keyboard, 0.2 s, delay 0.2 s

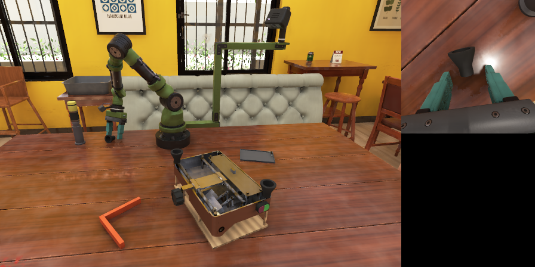R -430 517 1094, -13 94 -32, -92 1 39, 58. Camera 535, 0 42 91, 100 -1 0

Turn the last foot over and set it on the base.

> r1 s2 i1
